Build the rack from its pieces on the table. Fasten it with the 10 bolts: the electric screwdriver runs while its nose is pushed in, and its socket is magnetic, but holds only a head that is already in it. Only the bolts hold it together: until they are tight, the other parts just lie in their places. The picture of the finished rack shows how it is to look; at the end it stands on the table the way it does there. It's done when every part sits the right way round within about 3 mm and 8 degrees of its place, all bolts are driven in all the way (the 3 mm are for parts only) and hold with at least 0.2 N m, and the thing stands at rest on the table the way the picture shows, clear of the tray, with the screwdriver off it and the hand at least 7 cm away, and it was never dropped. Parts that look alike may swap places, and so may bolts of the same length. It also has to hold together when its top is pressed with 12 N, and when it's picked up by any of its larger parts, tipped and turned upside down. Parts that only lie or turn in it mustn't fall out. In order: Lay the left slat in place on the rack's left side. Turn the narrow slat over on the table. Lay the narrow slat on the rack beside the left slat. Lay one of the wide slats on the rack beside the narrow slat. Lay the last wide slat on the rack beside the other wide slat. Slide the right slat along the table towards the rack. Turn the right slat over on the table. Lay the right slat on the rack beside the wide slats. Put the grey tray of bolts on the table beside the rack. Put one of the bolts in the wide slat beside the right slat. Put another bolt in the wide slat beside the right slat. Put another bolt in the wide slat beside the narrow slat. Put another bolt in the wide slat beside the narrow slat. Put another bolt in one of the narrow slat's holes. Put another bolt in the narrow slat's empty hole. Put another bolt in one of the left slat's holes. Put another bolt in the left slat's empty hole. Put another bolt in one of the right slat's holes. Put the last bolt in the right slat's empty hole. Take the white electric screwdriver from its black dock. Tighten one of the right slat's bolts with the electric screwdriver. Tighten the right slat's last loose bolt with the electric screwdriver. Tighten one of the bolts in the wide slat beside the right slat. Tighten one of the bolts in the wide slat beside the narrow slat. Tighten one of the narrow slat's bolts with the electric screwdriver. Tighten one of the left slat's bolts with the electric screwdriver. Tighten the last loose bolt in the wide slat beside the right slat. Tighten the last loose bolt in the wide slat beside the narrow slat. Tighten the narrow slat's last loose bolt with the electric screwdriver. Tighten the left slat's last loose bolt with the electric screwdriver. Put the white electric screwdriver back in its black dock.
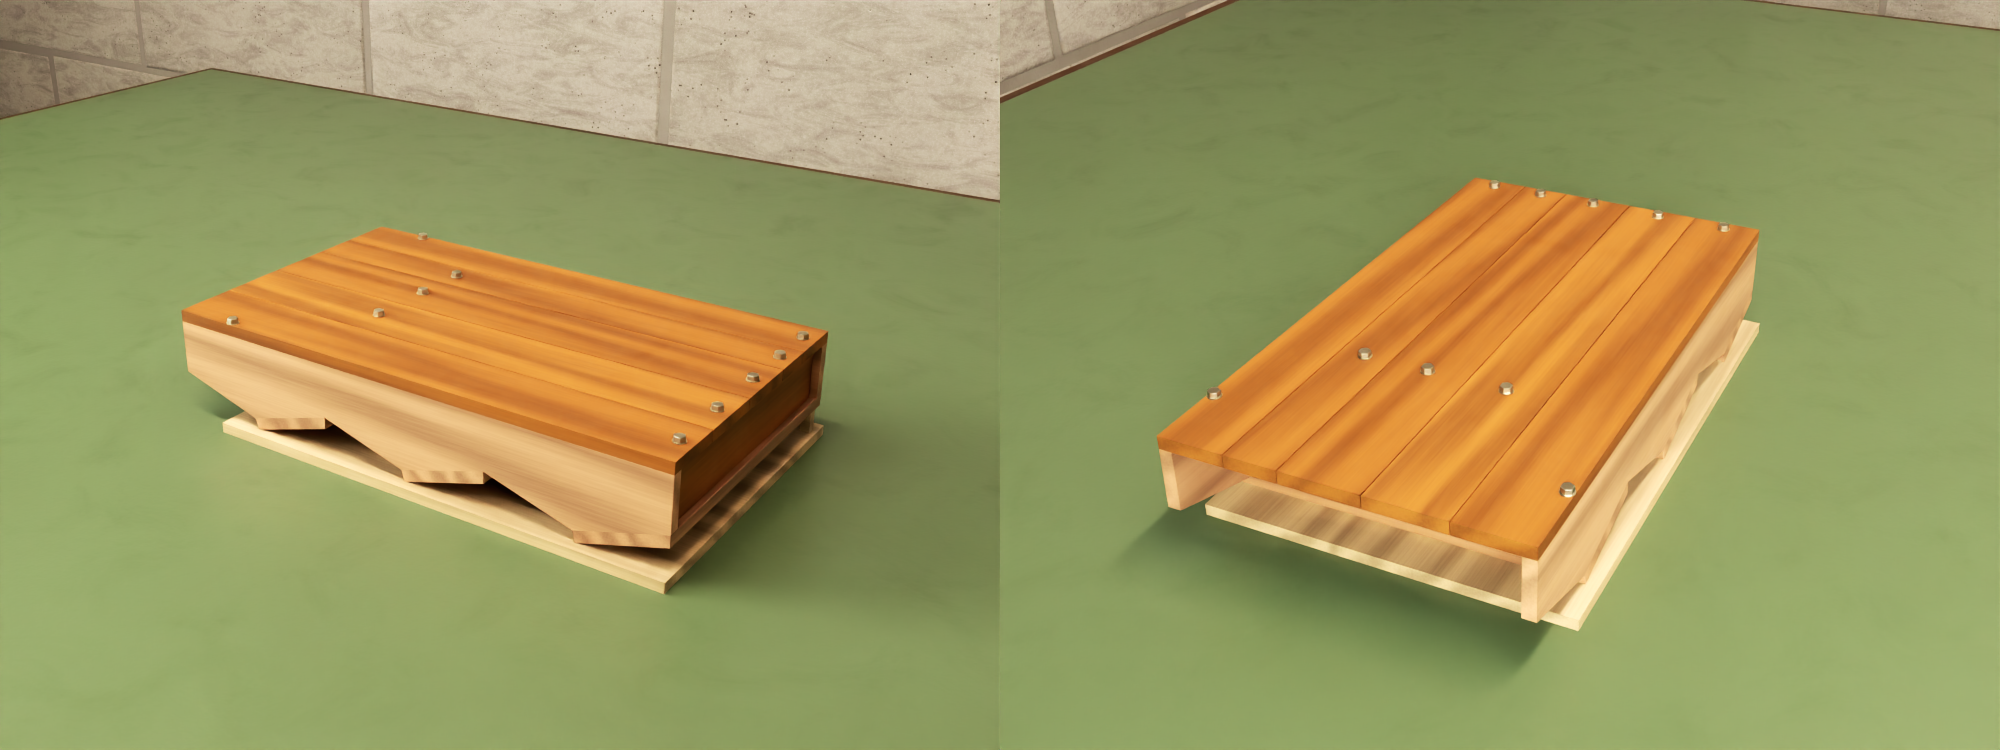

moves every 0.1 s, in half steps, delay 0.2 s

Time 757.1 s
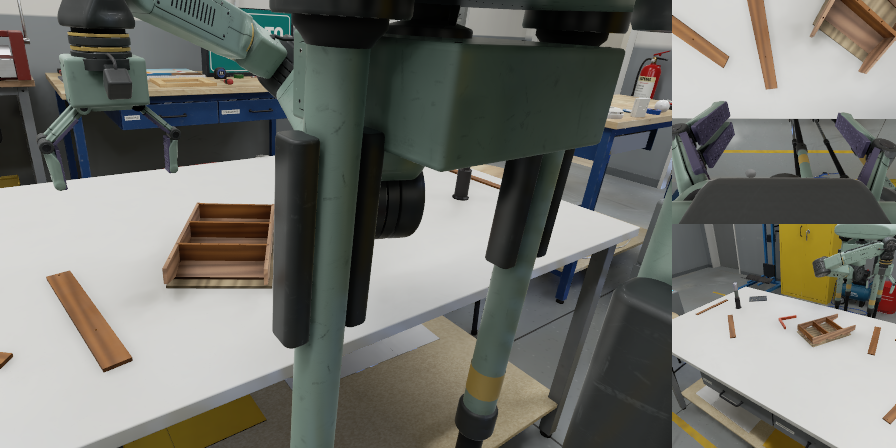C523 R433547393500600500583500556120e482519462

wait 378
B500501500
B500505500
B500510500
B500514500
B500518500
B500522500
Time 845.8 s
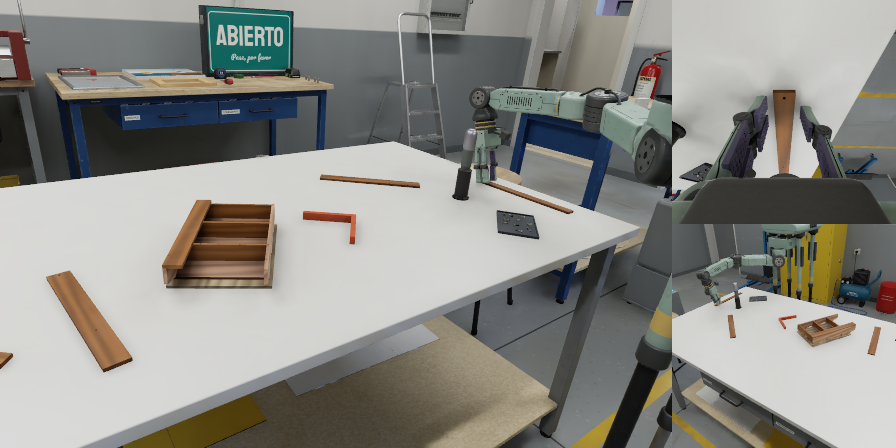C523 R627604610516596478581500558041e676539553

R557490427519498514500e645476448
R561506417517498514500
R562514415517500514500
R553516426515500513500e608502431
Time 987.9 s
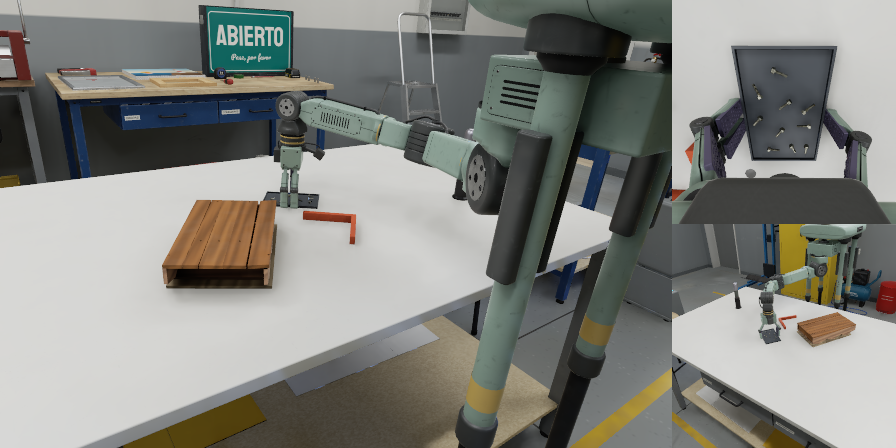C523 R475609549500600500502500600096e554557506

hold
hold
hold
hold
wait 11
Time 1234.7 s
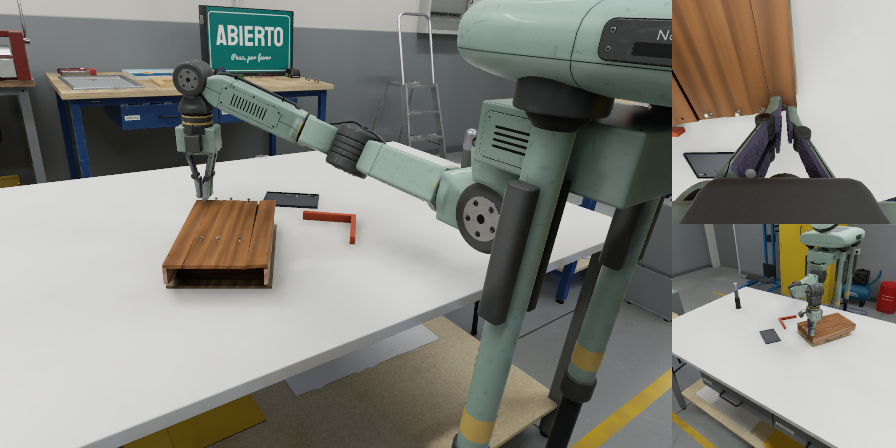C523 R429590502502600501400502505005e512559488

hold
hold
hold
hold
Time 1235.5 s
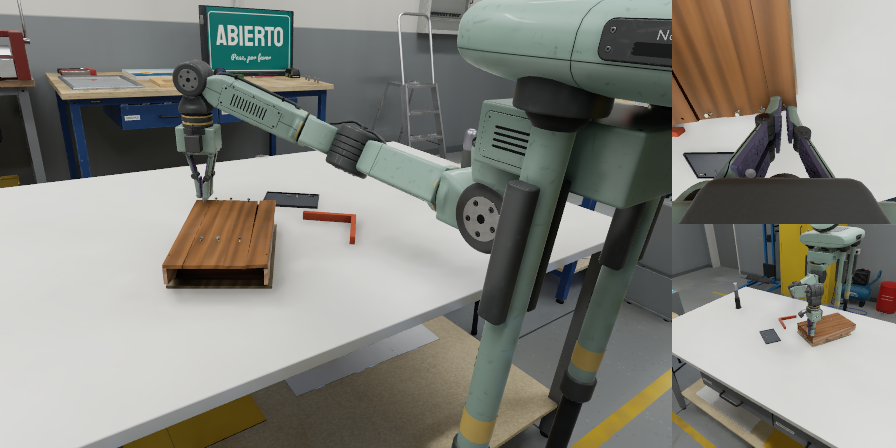C523 R429590502502600501400502505005e512559488

hold
hold
hold
hold
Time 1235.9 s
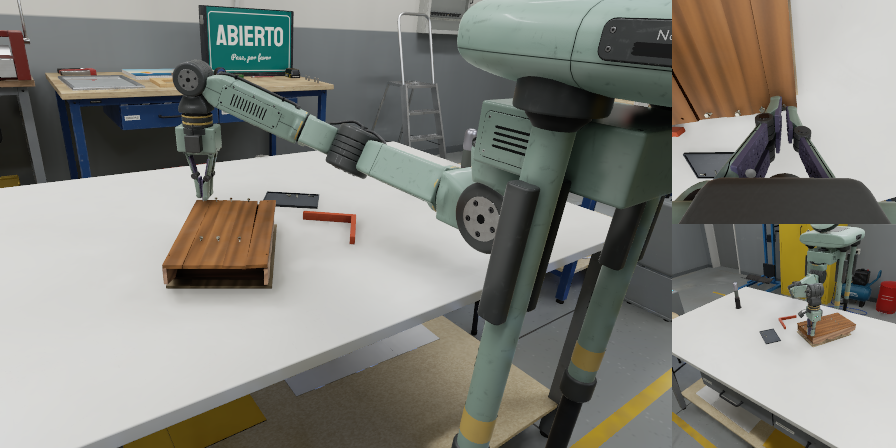C523 R429590502502600501400502505005e512559488

hold
hold
hold
hold
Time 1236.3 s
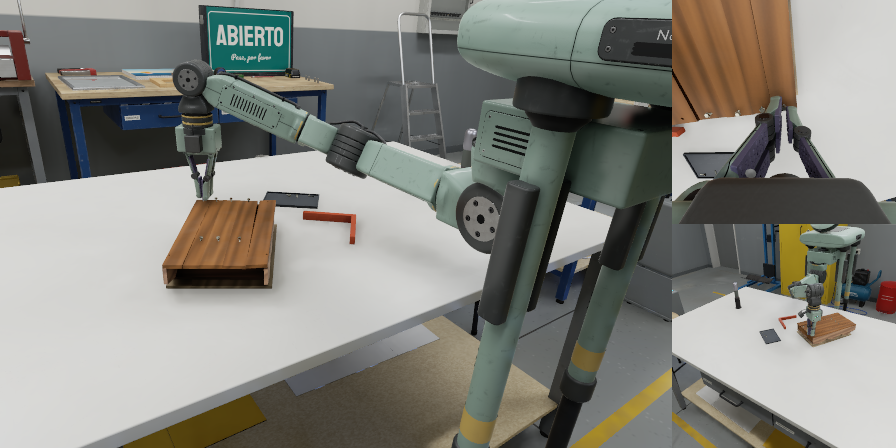C523 R429590502502600501400502505005e512559488

hold
hold
hold
hold
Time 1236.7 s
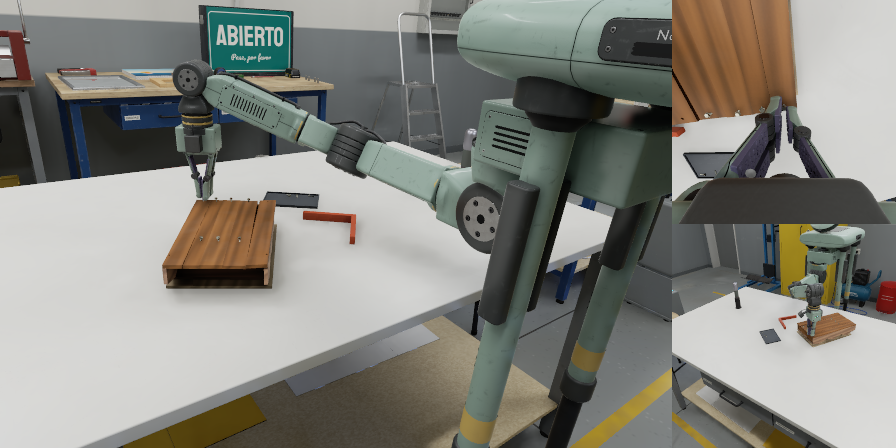C523 R429590502502600501400502505005e512559488

hold
hold
hold
hold
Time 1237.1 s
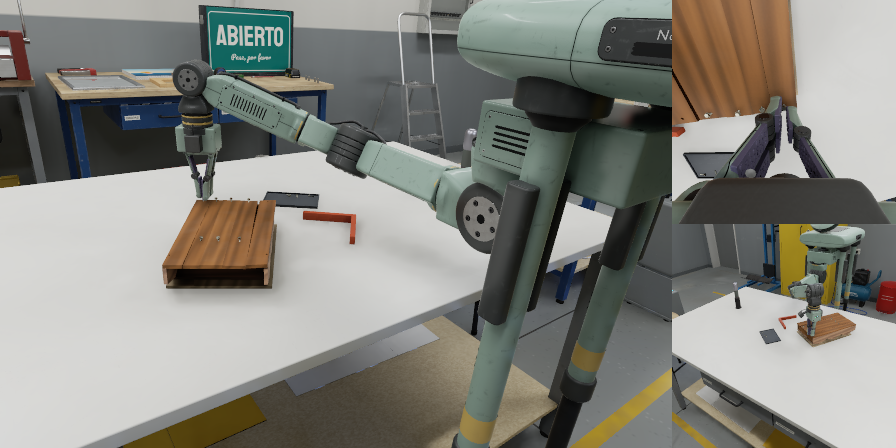C523 R429590502502600501400502505005e512559488

hold
hold
hold
hold
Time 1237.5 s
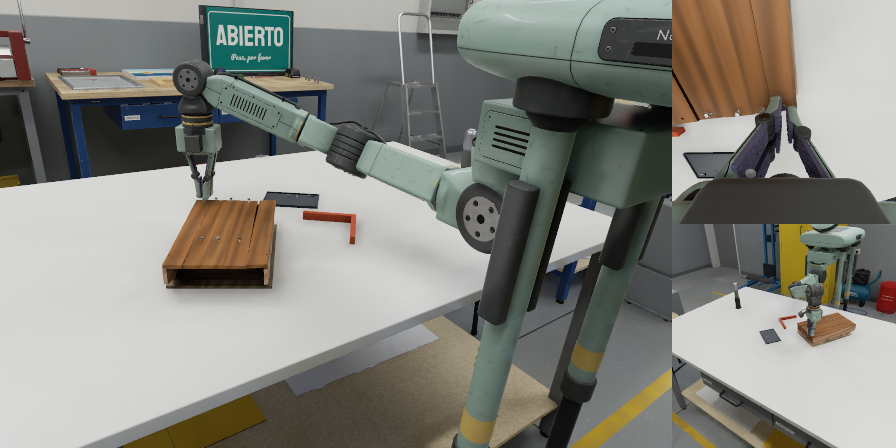C523 R429590502502600501400502505005e512559488

hold
hold
hold
hold
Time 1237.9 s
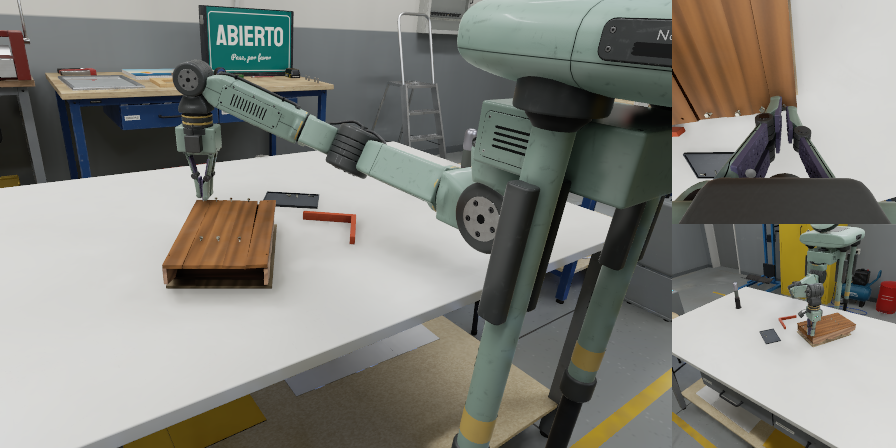C523 R429590502502600501400502505005e512559488

hold
hold
hold
hold
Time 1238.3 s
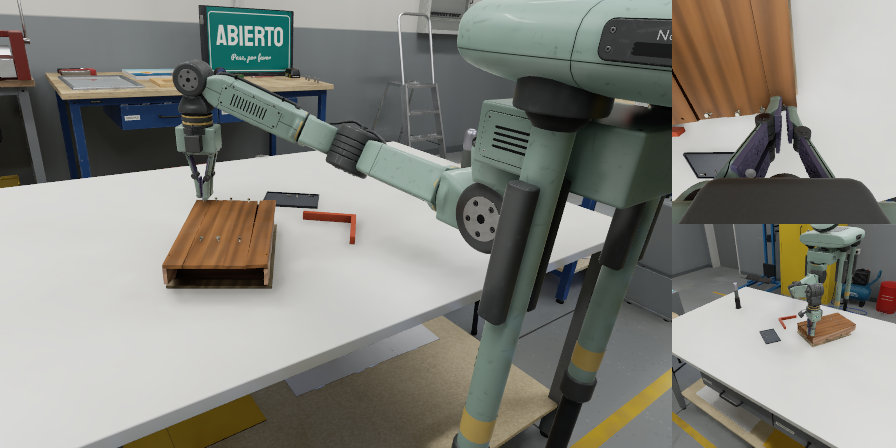C523 R429590502502600501400502505005e512559488

hold
hold
hold
hold
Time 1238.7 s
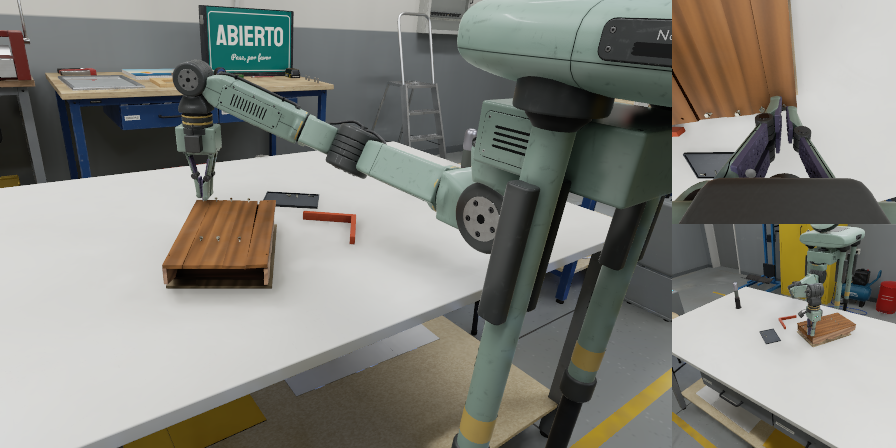C523 R429590502502600501400502505005e512559488

hold
hold
hold
hold
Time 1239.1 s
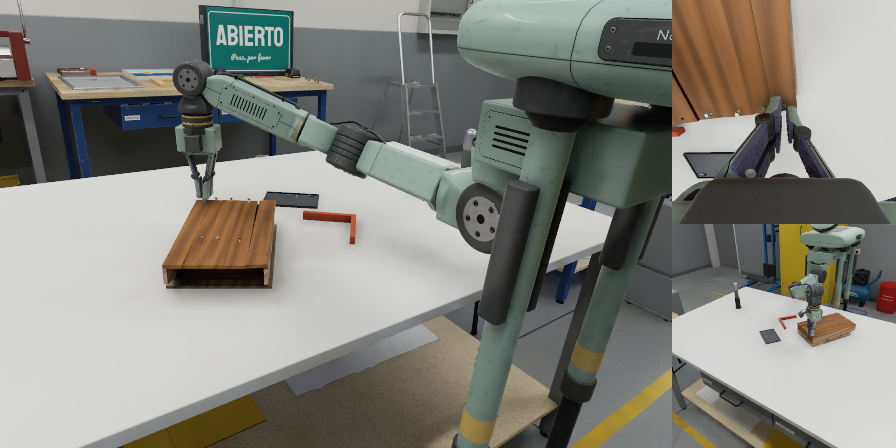C523 R429590502502600501400502505005e512559488

hold
hold
hold
hold
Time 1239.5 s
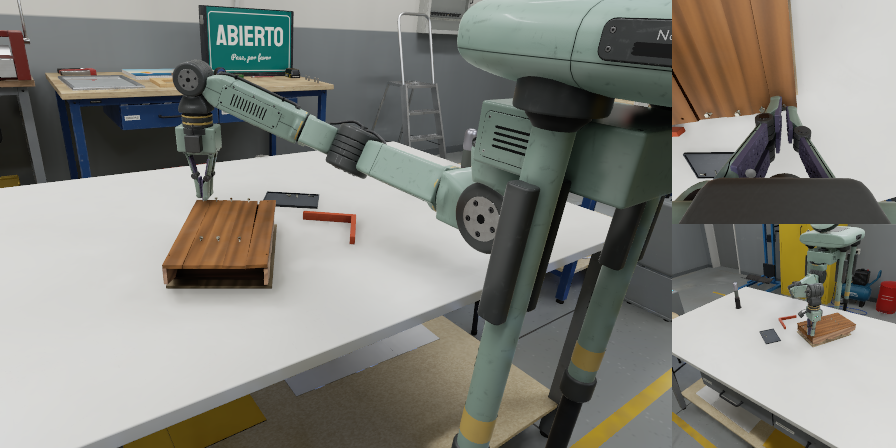C523 R429590502502600501400502505005e512559488

hold
hold
hold
hold
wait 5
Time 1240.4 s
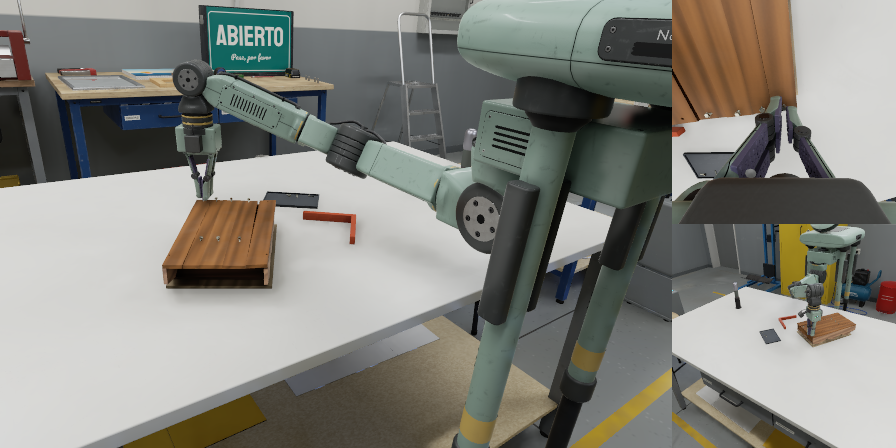C523 R429590502502600501400502505005e512559488

hold
hold
R500500502500500500505
hold
Re502492502
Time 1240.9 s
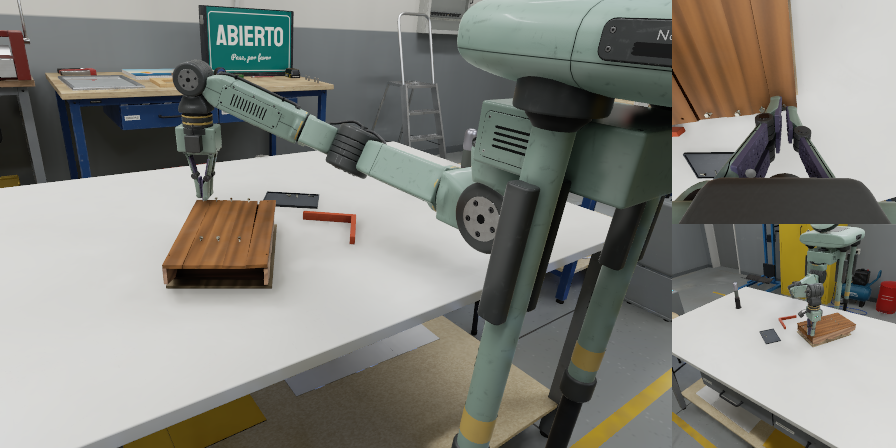C523 R429590502502600501400502505005e512559488

R500500500
R502494500
R502484502e504478500
R511476515e515462507
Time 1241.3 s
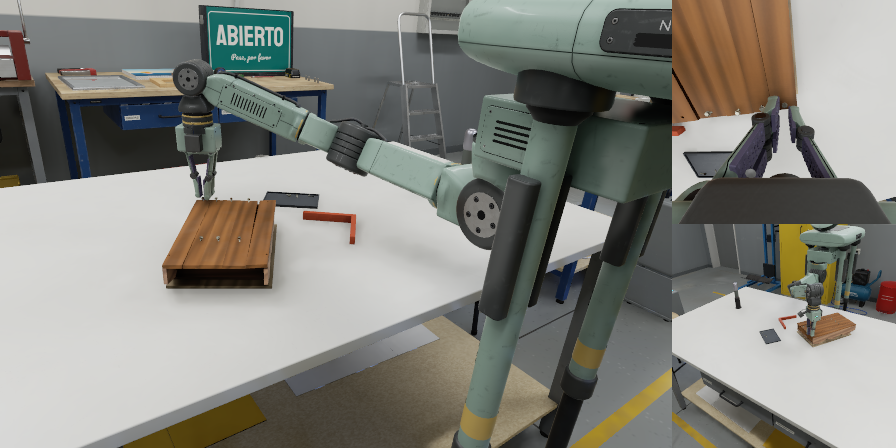C523 R429589502502600501400502505011e512558489

R531482537500498500500e536462521
R551494557500494500500e557466535
R565512566500494500500e569480540
R568520570498494502500
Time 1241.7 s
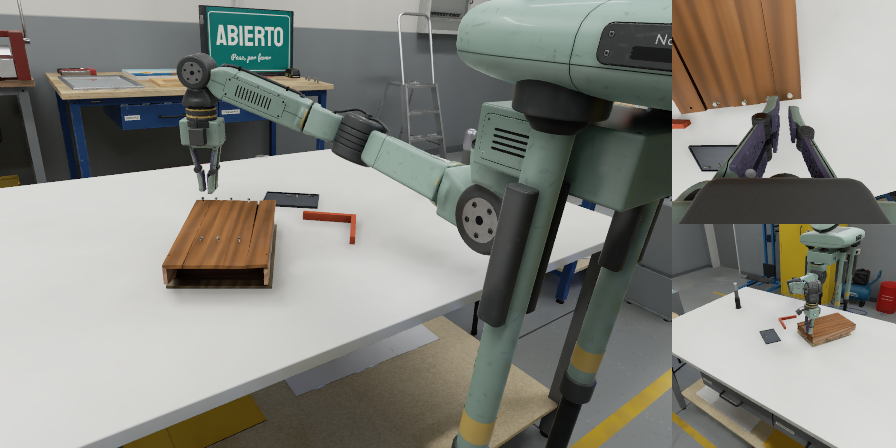C523 R433586507502600501400502504011e519550493

R570522572498494502500
R572522577500494500500e565512532
R570524576500496500500
R570524576500496500500
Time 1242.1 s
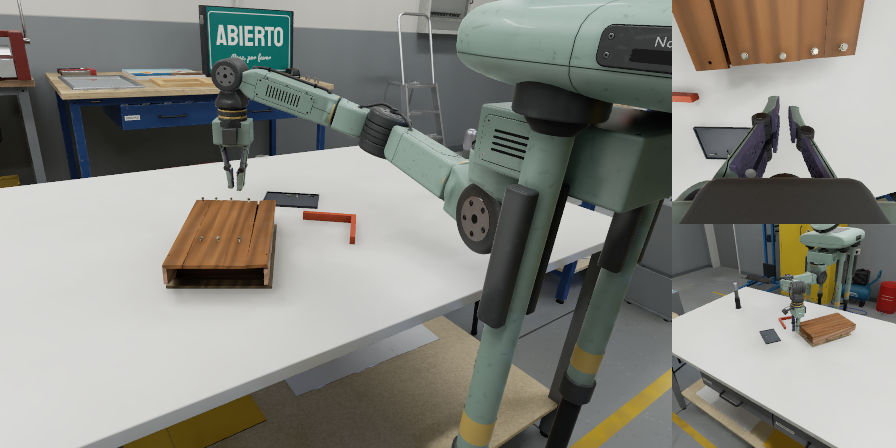C523 R450590524501600501400501499011e534552500

R570524574500494500500
R568520570500494500500e549506514
R568520572500494500500
R564520572500494500500
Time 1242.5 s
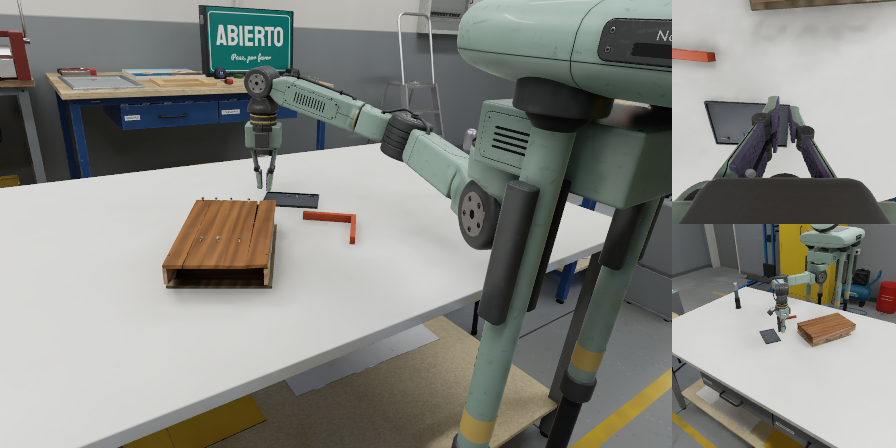C523 R463595538501600500400501495011e545555504

R558526567
R546532552500496500500
R527534532
R513526515
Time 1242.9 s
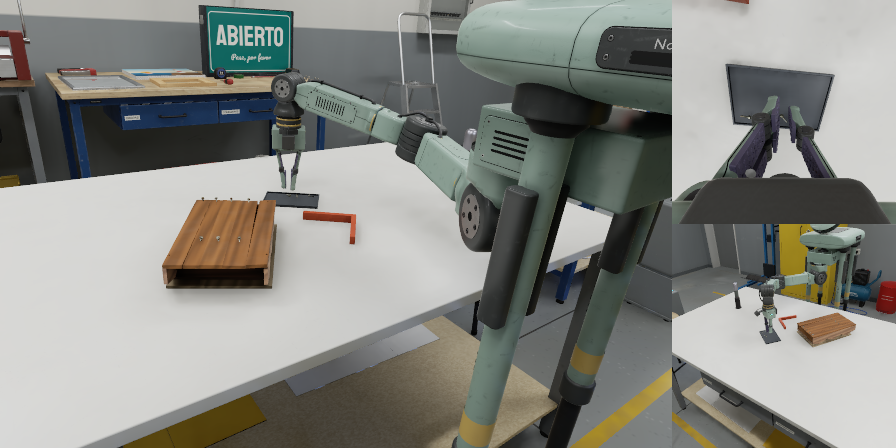C523 R476600552500600500400500492011e551557506

R506514505e508500501
hold
hold
hold
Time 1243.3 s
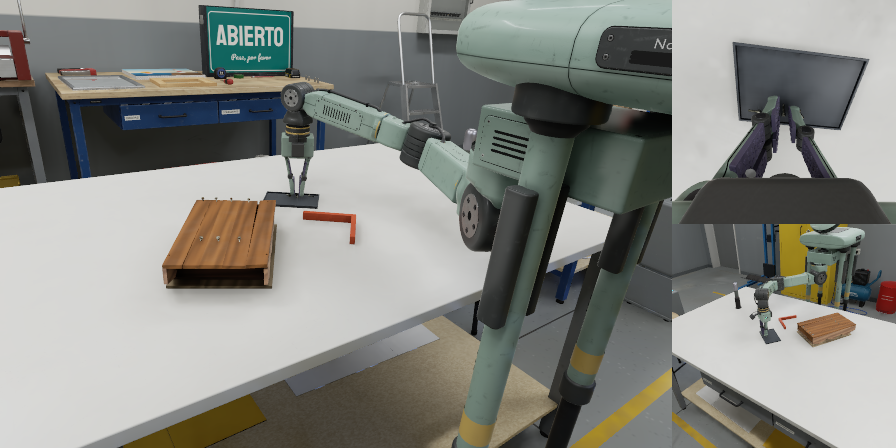C523 R478604555500600500400501491011e553558506

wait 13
R500500500500500500489
hold
hold
hold
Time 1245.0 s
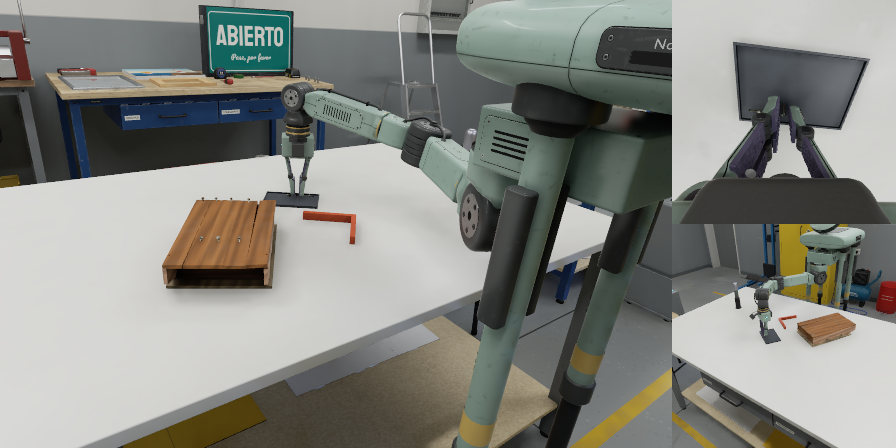C523 R478604555501600500400501491005e553558506

hold
R500502500
R500506498
R500508498
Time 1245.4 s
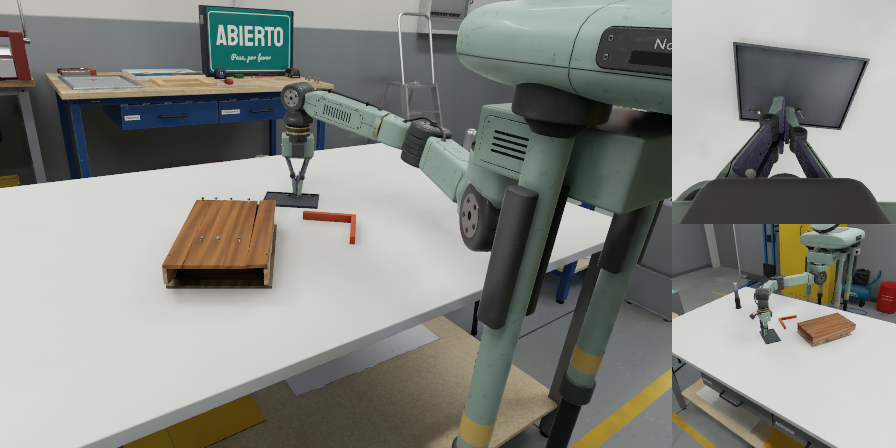C523 R478604555501600500400501491000e553558506

R500508500
R500506500
hold
hold
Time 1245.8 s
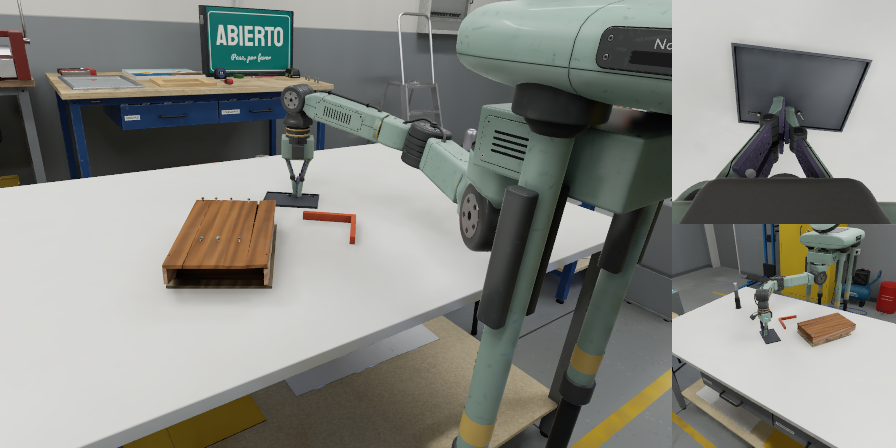C523 R478605555500600500400501491000e553559506

hold
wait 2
R500504496
R501504490
R501504486
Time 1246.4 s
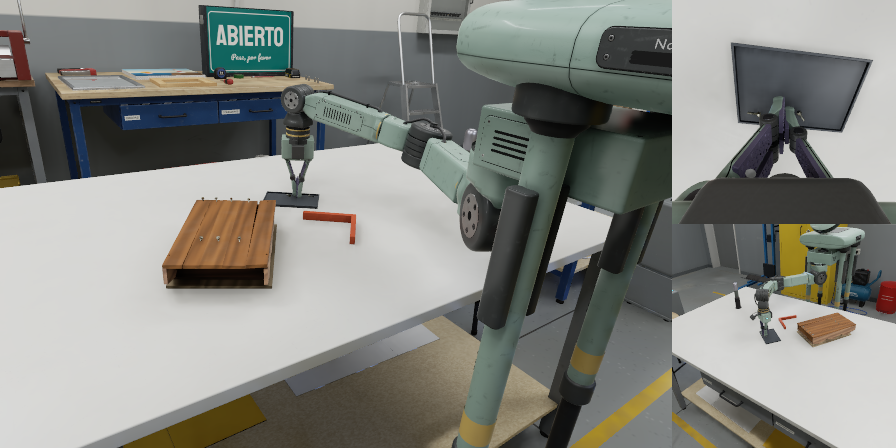C523 R478605555500600501400500491000e553559507

R501504486498500502500
R501504486
R501504486
hold
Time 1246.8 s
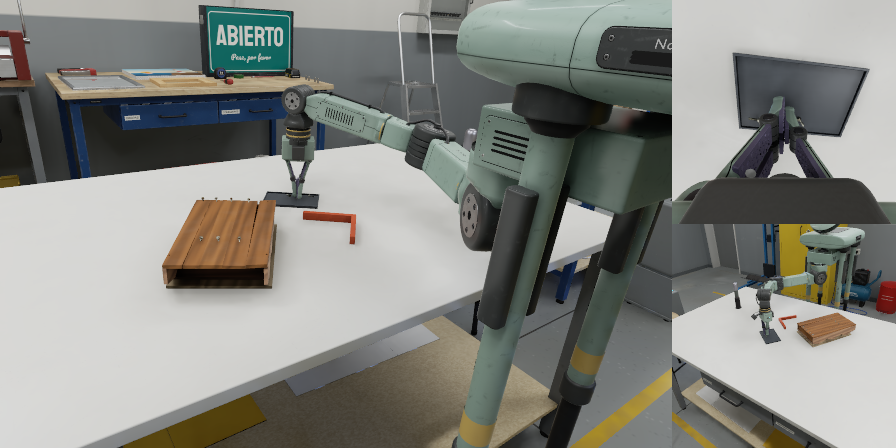C523 R479605552499600500400499491000e556560507

R500504496
hold
hold
Re488540499
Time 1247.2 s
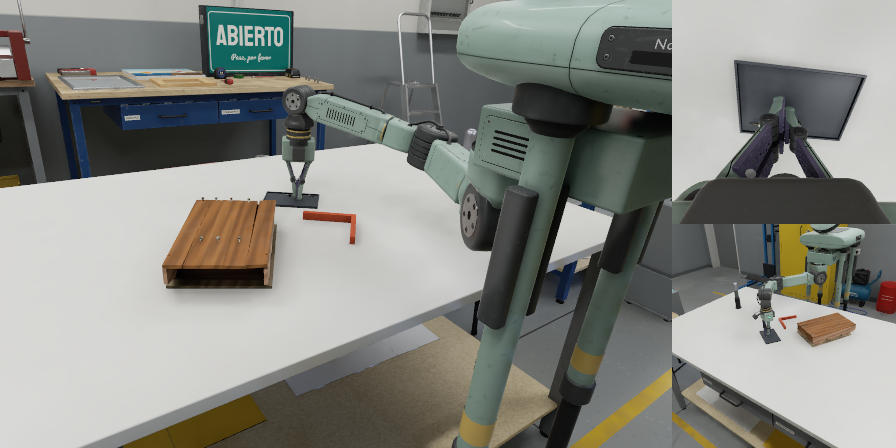C523 R479605551500600500400500491000e557560507

R498502500500500500507
R500500500
R500494500500500498514
R500490500500500500505
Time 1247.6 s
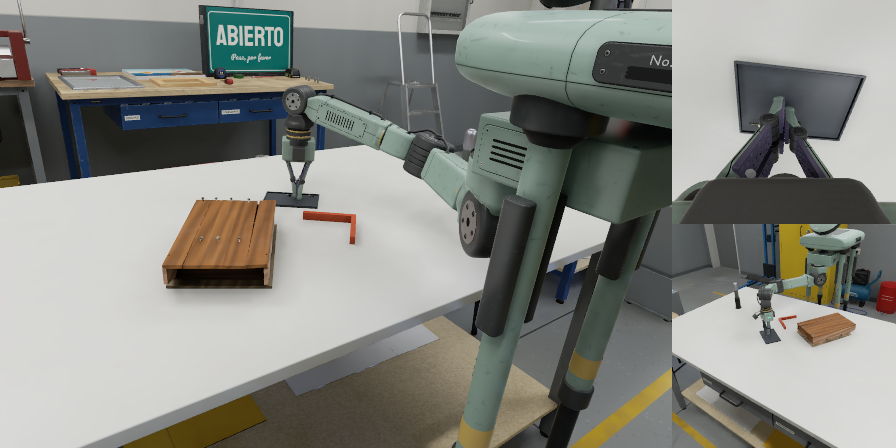C523 R479605551500600500400500491004e555565507

R498490500
R500492500
hold
hold
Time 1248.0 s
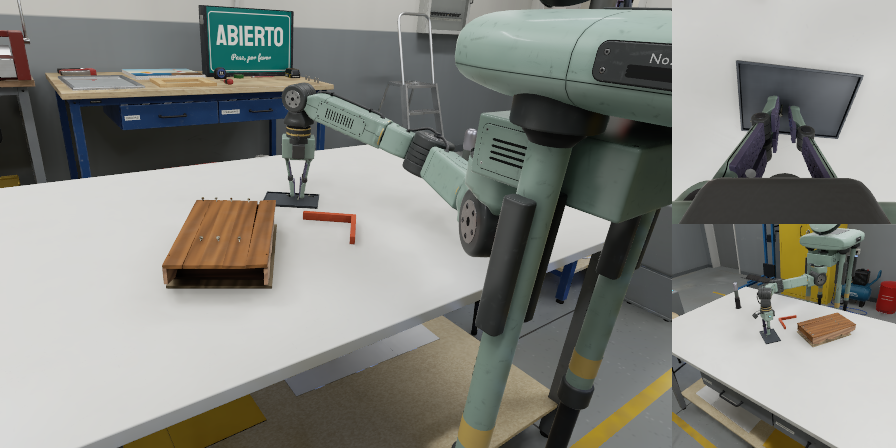C523 R479604551500600500400500491011e555564507

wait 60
R501502506498508500500
R503502512498516500500
R505504516500520498500
R505502514500518498500
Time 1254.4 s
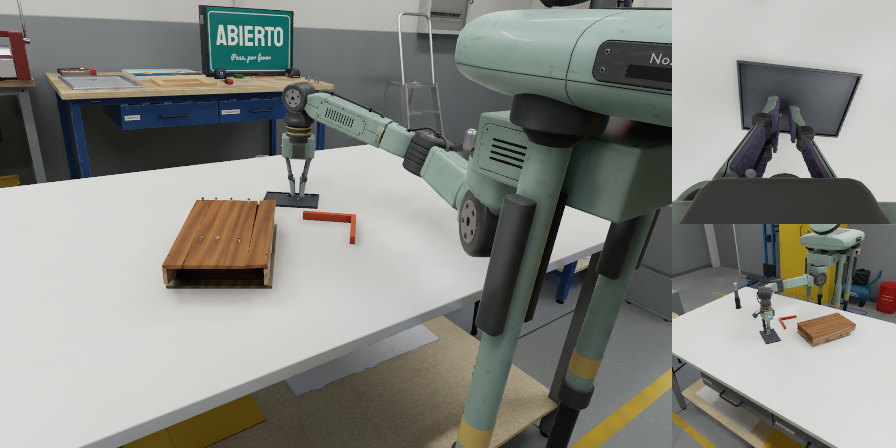C523 R479604552500600499400500495011e554564507

R503502510500512500500
hold
hold
hold
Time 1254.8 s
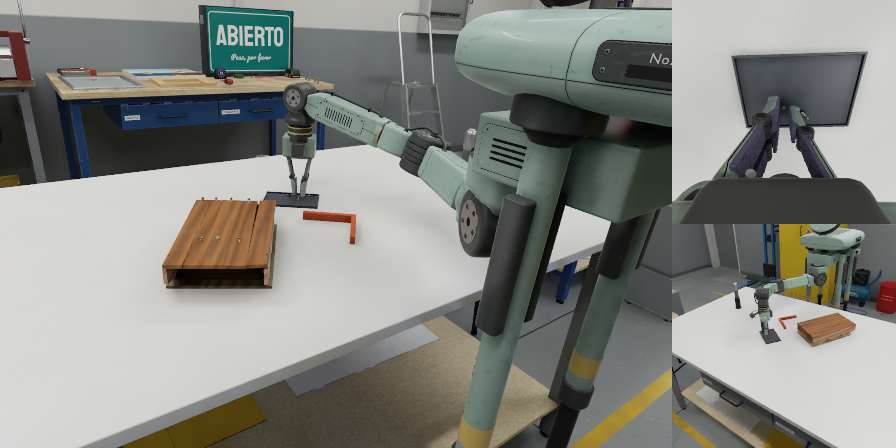C523 R480604554500600499400500506011e553564507

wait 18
R500500500500502500500
R500504500
R500510502500504500500
R500514502
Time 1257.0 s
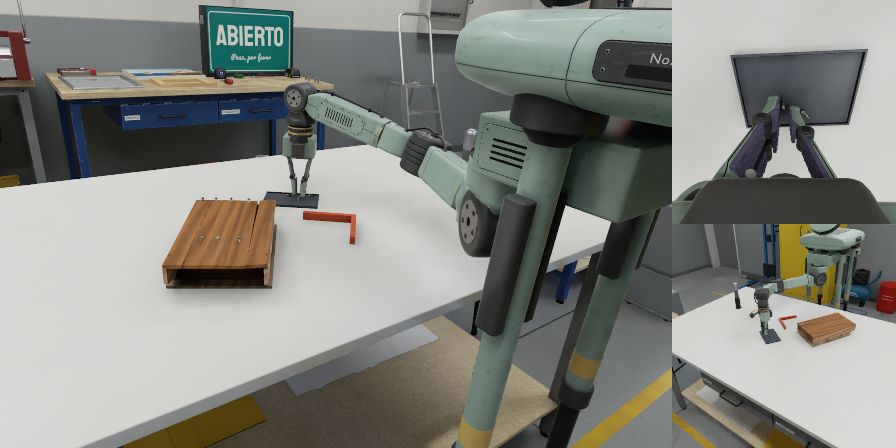C523 R480604554500600499400500506011e553564507

R500512502
R500508500
R500504500500500500489
hold
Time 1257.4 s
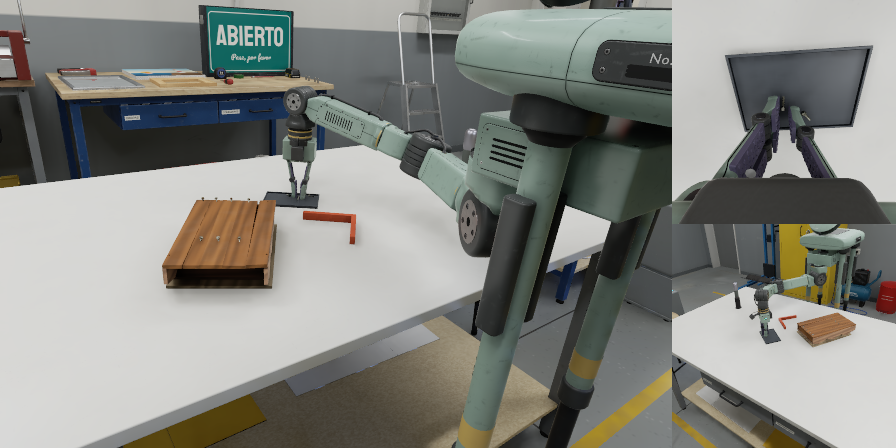C523 R480607554500600499400500508011e554566507

hold
hold
hold
hold
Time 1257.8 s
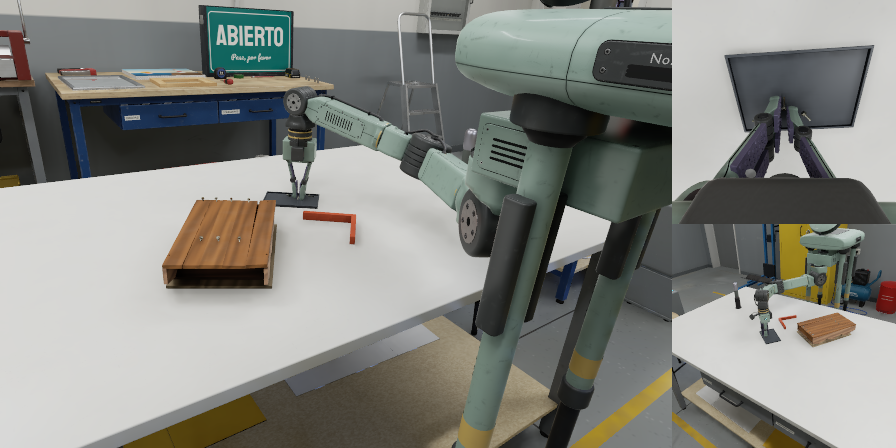C523 R480607554500600499400500508007e554566507

hold
hold
hold
hold
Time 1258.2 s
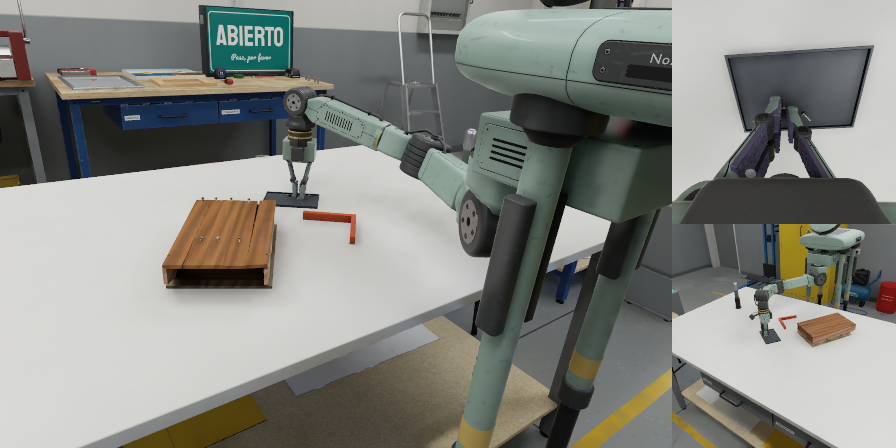C523 R480607554500600499400500508006e553566507

hold
hold
hold
Re473564492
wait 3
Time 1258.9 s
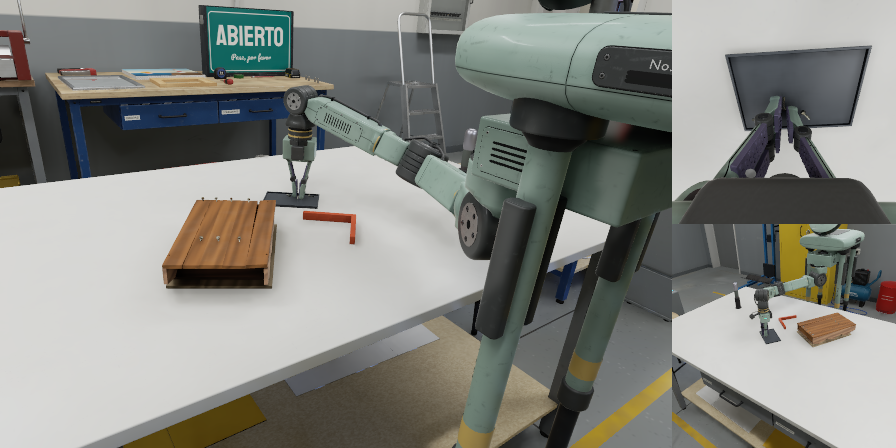C523 R480607554500600499400500508006e550574506

hold
hold
hold
hold
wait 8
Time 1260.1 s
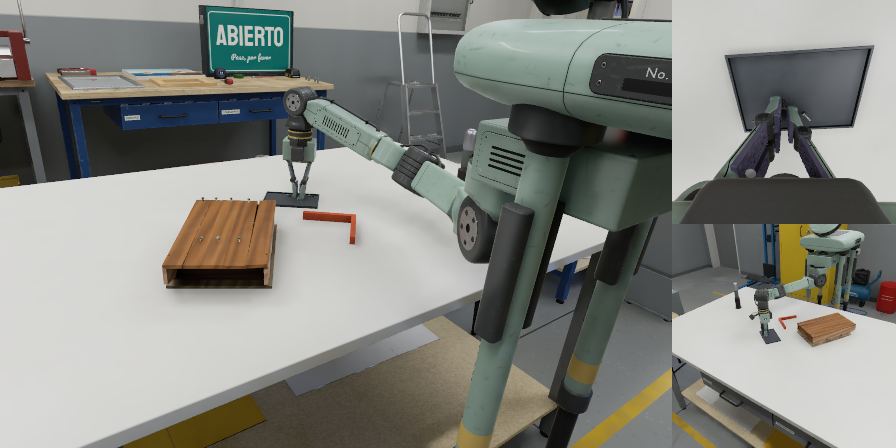C523 R480607554500600499400500508006e550574506

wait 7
R500498500
R498484498e502482502
R497470490e506466503
R491460467500498500500e514458503
R483458442500496500500e520454504
R477468422500496498500e520454502
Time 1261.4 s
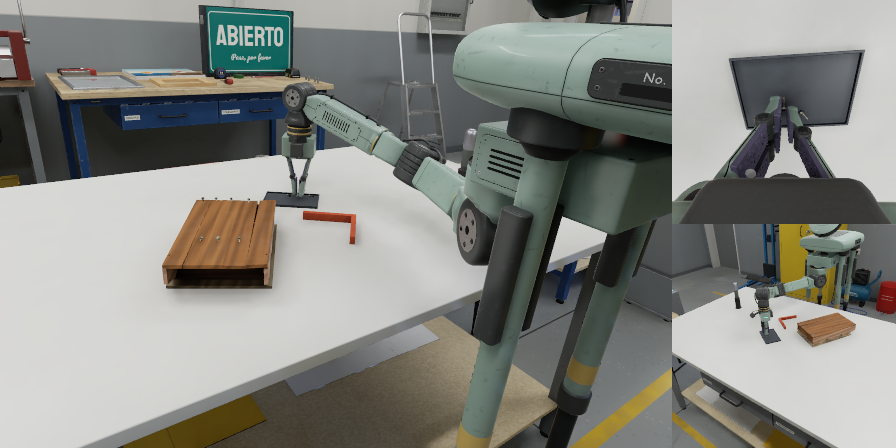C523 R478601551500600500400500507006e552568506

R472470409500494498500e516444499
R468470401500494498500e512432495
R468470401498494500500e505424486
R468474403496494500500e496436482
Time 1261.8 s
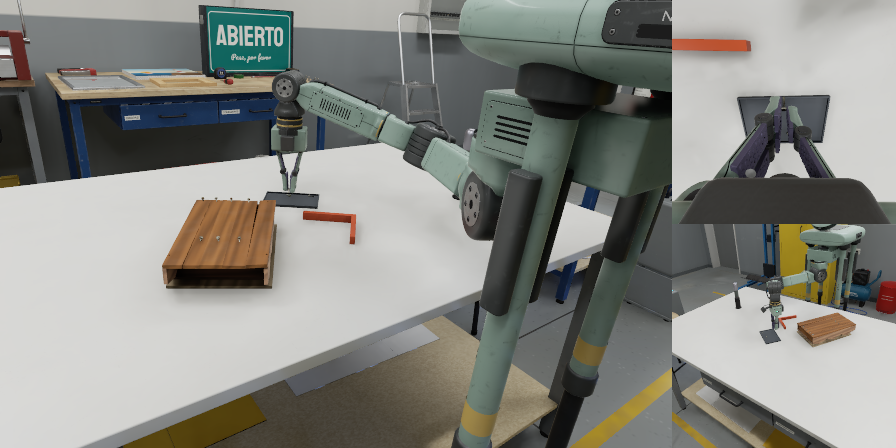C523 R473594533501600501400501503006e556556507

R468472401498494500500e484458479
R470472403498494500500e476480476
R470466401498494500500e472480473
R472474403500494498500e468482475
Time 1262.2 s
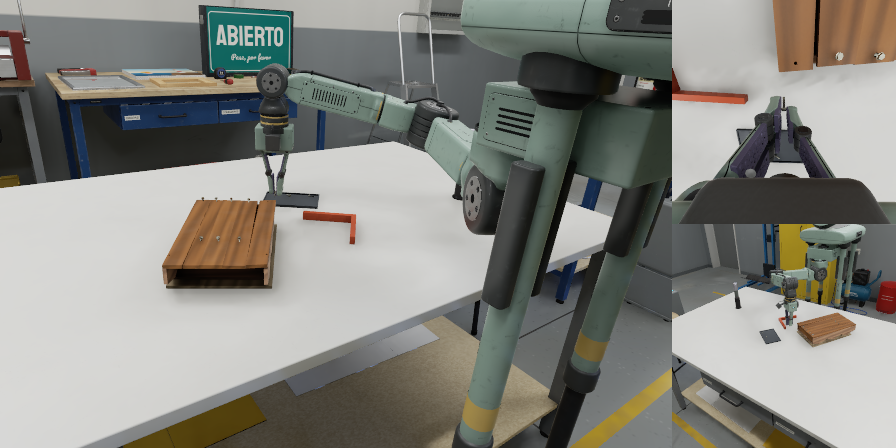C523 R466589513502600501400502499006e554547506

R471486413
R477504436498496500500
R487518463e489508493
R496526482
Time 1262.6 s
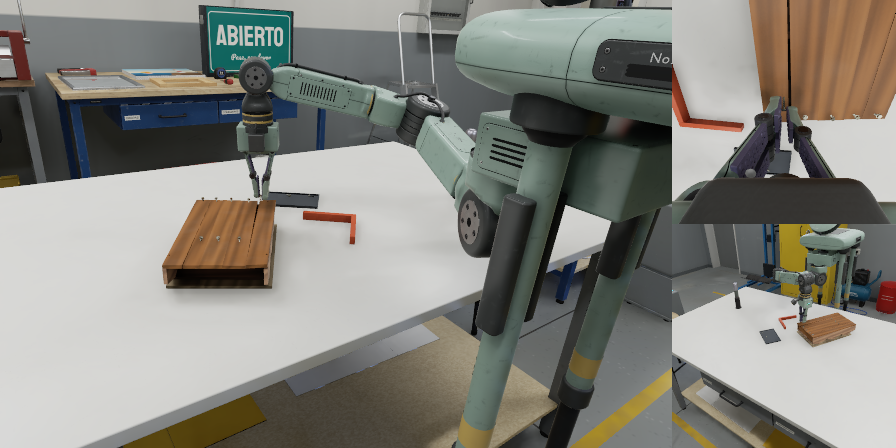C523 R461586495503600501400503496006e547544503

R501518494500500500500
R502508498
hold
hold
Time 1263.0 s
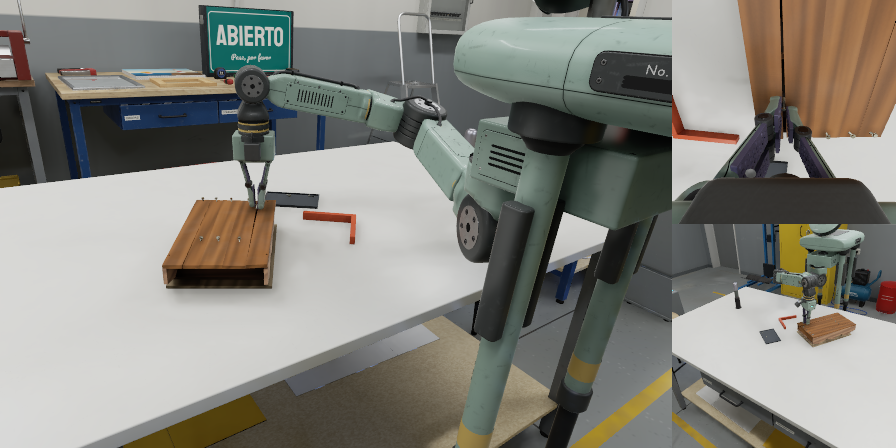C523 R461590493503600501400503495006e547546503

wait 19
R498500500
hold
hold
R500500500500500500514
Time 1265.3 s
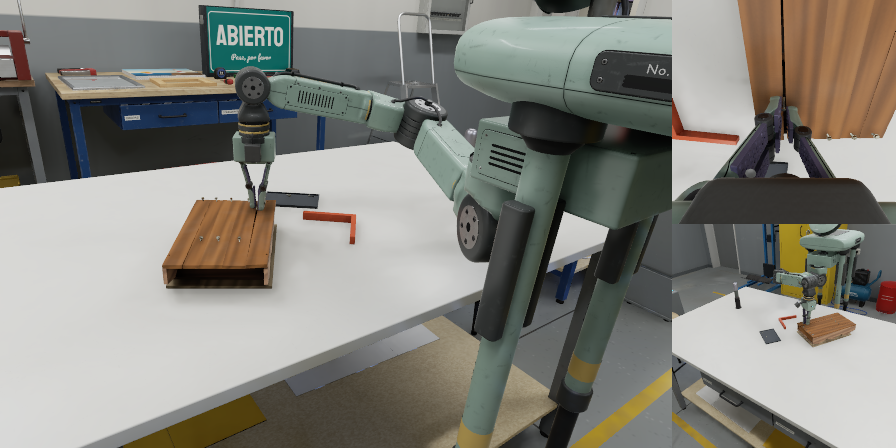C523 R461590493503600501400503495006e547546503

R500500500500500500505
hold
hold
hold
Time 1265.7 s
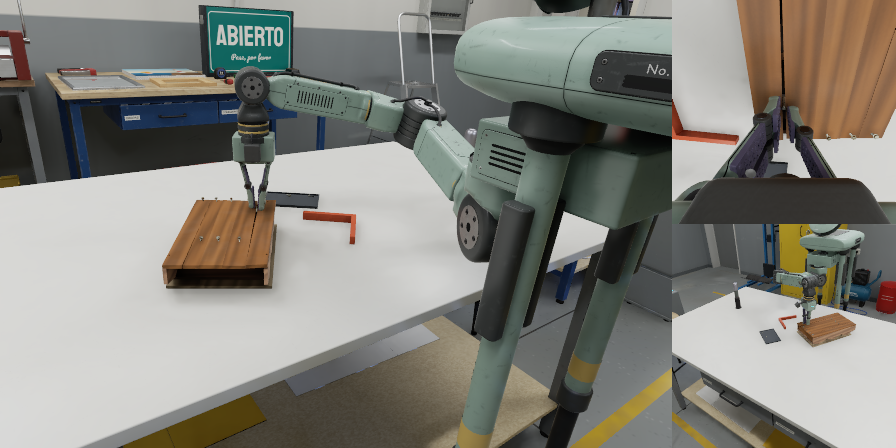C523 R461591493503600501400503495011e547546503

R500500496
R501500494
hold
R500500498
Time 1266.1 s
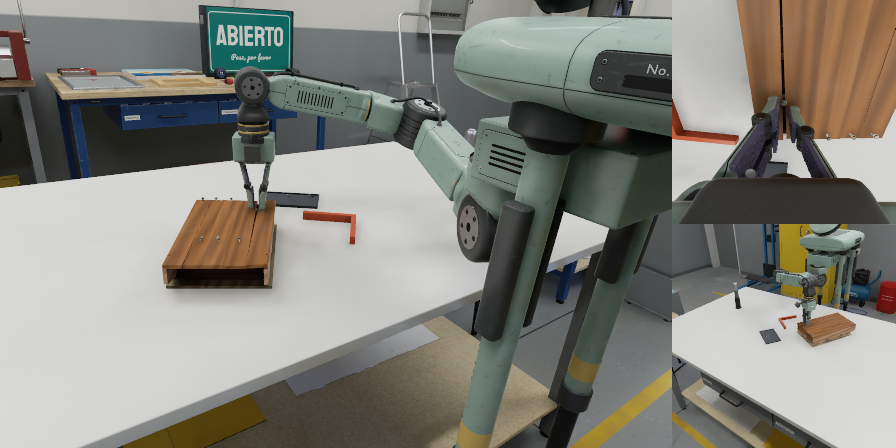C523 R461591492503600501400503495011e547546503

hold
hold
Re471602510
hold
hold
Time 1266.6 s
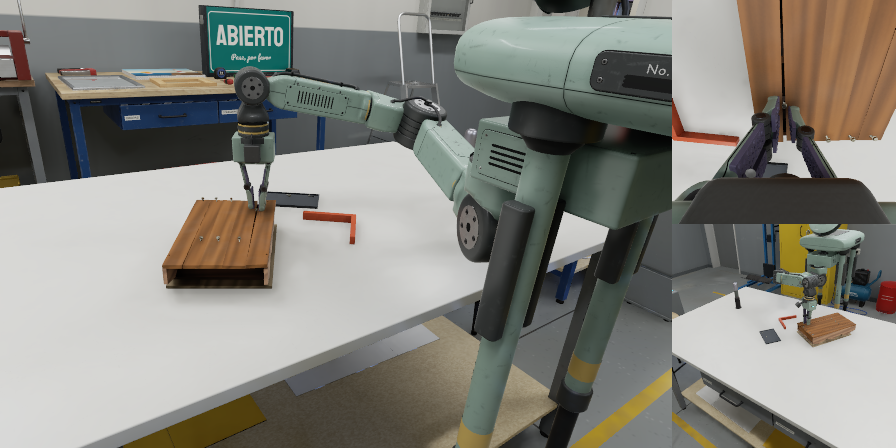C523 R461590492502600501400502495011e545553504

hold
hold
hold
hold
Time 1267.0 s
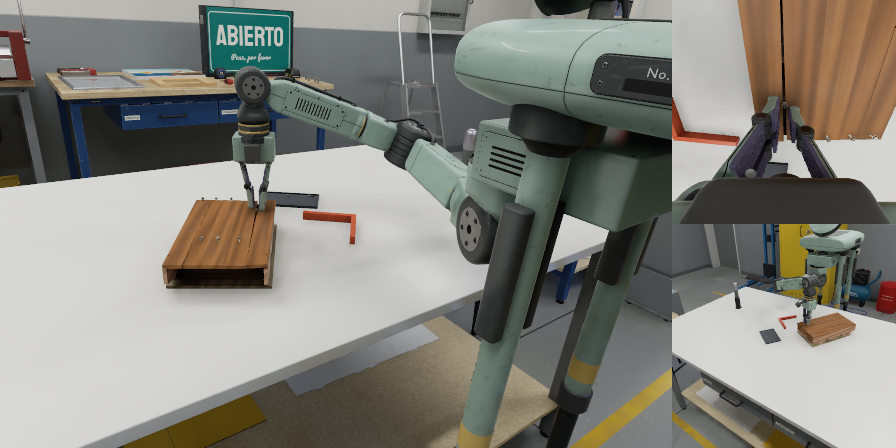C523 R461590492503600501400503495011e544559504

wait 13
R500500498
R500502498
R500504498
R500506500
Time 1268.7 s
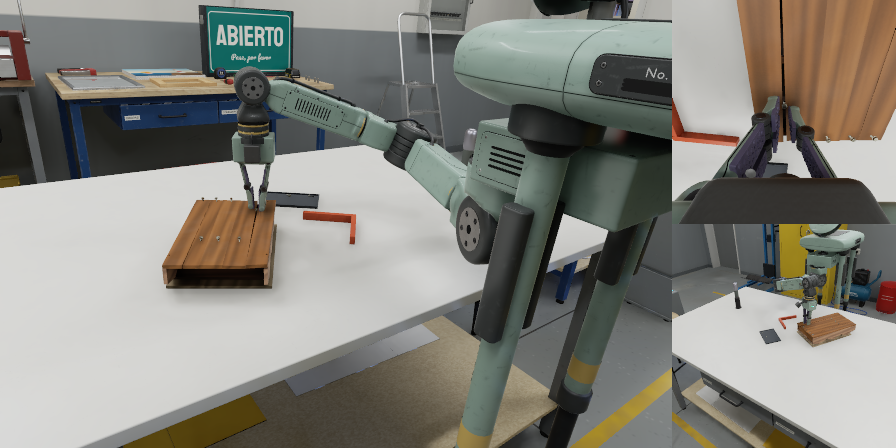C523 R461591492503600501400503495011e544559504

hold
hold
hold
hold
